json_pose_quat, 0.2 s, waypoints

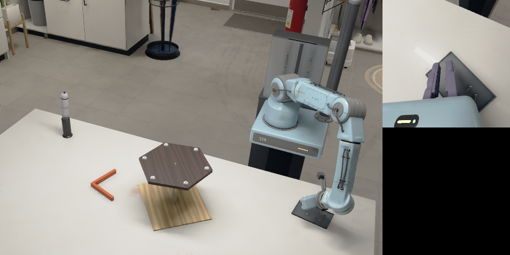R 420 204 62, -55 -56 -61, -71 70 0, 12. Base. Camera 1855 178 1266, -79 -27 -56, -36 93 6
{"arm": {"position": [0.420, 0.204, 0.062], "rotation": [0.405, 0.347, -0.829, 0.170], "gripper": 0.012}, "base": [0.000, 0.000, 0.000]}

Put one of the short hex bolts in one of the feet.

{"arm": {"position": [0.411, 0.227, 0.034], "rotation": [0.418, 0.365, -0.811, 0.187]}, "base": [0.000, 0.001, -0.001]}
